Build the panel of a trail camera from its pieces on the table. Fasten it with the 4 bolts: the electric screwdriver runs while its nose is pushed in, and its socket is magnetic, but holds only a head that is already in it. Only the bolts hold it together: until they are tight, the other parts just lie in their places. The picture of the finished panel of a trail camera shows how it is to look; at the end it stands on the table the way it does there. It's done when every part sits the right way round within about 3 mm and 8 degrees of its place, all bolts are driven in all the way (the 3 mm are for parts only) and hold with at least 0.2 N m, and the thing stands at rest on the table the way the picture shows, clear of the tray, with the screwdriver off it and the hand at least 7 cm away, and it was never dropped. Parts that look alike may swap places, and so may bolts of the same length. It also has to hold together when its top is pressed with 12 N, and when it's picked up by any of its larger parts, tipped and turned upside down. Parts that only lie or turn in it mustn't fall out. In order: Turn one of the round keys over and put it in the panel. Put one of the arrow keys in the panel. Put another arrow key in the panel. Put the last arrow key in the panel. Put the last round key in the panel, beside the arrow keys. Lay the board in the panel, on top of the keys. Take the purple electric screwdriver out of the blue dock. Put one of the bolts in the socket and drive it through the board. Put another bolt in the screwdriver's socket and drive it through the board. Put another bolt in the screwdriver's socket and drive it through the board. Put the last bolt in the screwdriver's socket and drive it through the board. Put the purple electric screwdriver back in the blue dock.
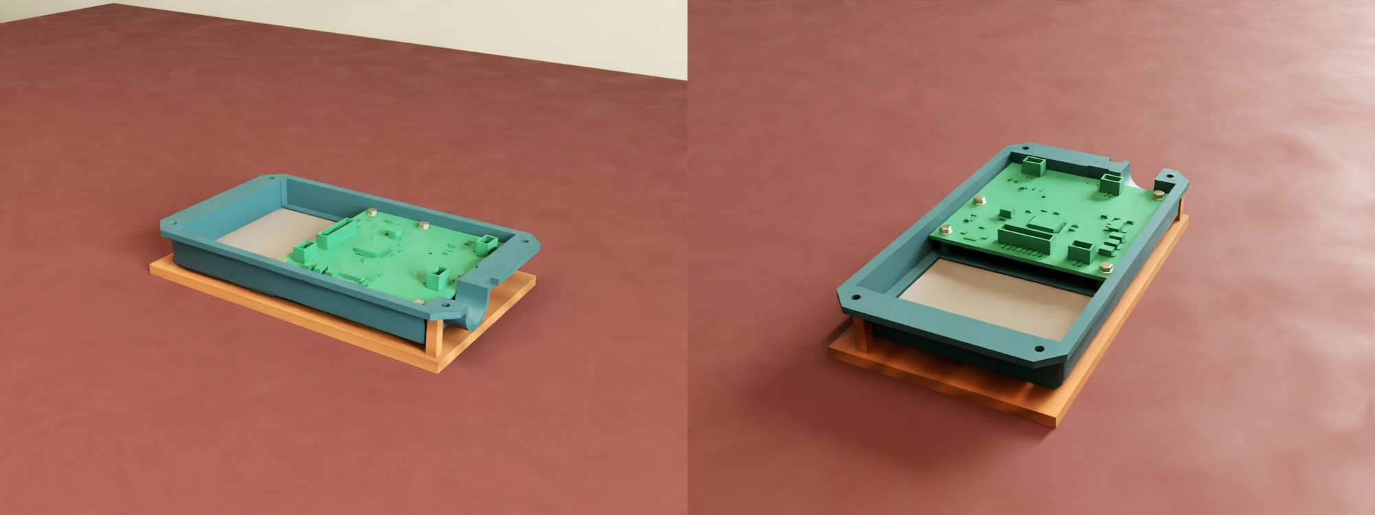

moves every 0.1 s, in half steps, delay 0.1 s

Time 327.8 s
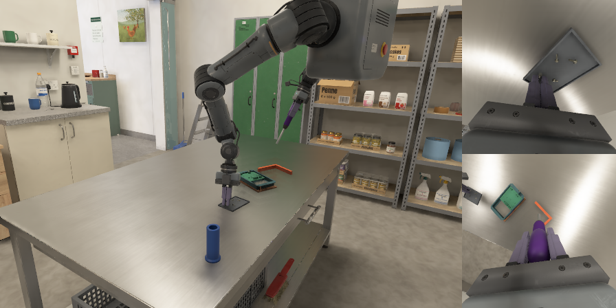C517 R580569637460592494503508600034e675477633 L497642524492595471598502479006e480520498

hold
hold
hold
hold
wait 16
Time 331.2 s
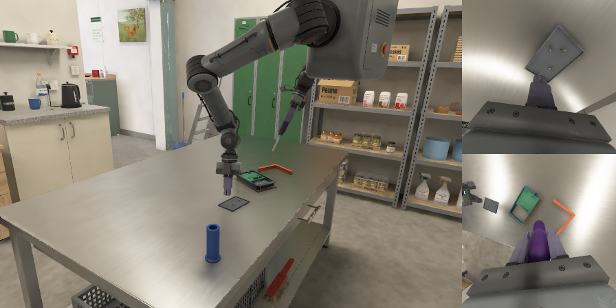C517 R570574615461591484519525595034e664477639 L499631525494597477597499474001e475513493

R459518407477520493500 L524496508523518482500e481488451
R460516408478520495500e419518521 L527498509524518481500
R457518407477520493500 L527500509525518483500e491488449
R461520406476518492500e416536510 L530502503525518483500
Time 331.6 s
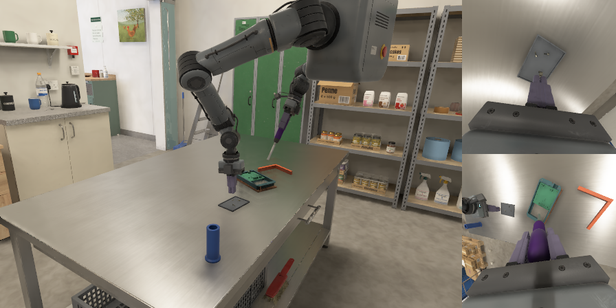C517 R561579594462589475535539585034e646479645 L504630527505600494592493461001e470510483

R455516408477518493500 L527498509529518486500e496490451
R459522407476520492500e418546495 L528500507529518486500
R460516417480518492500 L527496509530518488500
R468516429483514493500 L528500507530518488500
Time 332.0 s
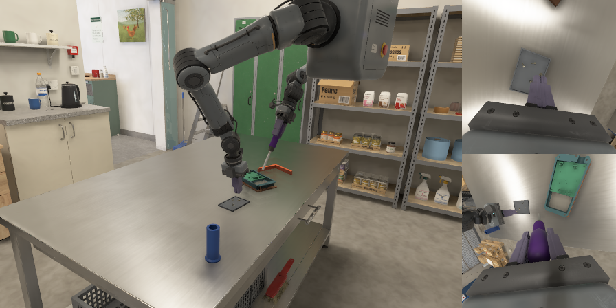C517 R551583573464586465550550571034e626487646 L510629528516598513585494447001e469509472

R476506450487510495500 L529498510529516490500
R486504467491506495500 L529498515527514491500
R492502484495504498500 L536498523521512492500
R497500495 L537498531514510493500
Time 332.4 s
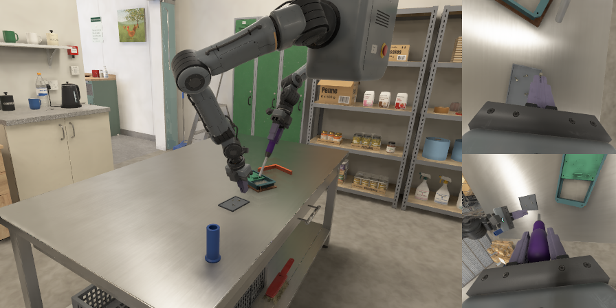C517 R547585563465585460557553563034e615493644 L517629531525592531577500437001e470510464

L538500537509506496500
L535500536
L527500529502500499500
L517500521
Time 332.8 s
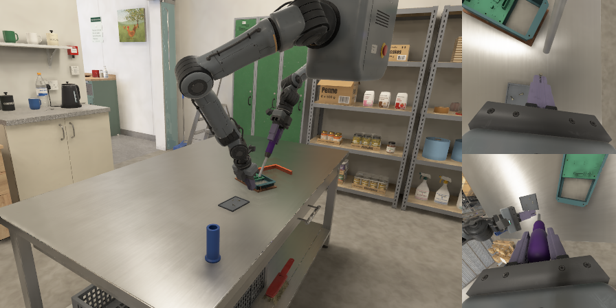C517 R546585562464584460557554562034e615494644 L525629538529589535575502434001e471514468

L508500512
hold
hold
hold
hold
